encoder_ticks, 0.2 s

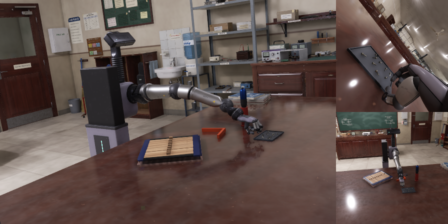R joints 42 103 73 33 -41 -18 18, 63 -867 21, 0 -28 -96, -1 -96 28, 7, tips 15 25 90, 15 53 92, 6 36 62, -9 34 56. Torso joints 605. Base. Camera -1496 -1586 526, 77 61 -20, 60 -79 -11
2520,3220,2875,2418,1578,1844,2251,7,15,25,90,15,53,92,6,36,62,-9,34,56,605,0,0,2048

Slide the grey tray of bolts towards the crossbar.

2520,3220,2872,2420,1579,1847,2252,7,15,25,90,15,54,92,6,37,63,-9,34,55,605,0,0,2048
